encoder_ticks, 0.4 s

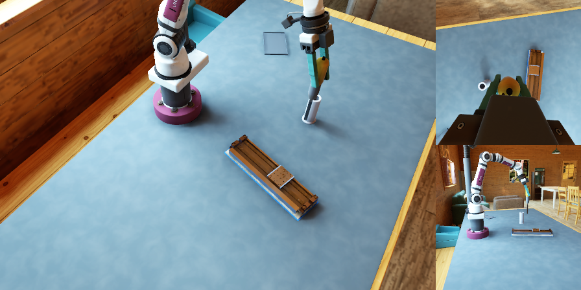R joints -17 13 95 -32 63 22, 442 84 291, 36 -10 -93, -26 -97 1, 34. Camera 606 -670 946, -33 51 -80, 84 55 0
1853,2194,3134,1685,2765,2296,34

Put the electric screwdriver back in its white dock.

1697,2247,3032,1600,2879,2455,0
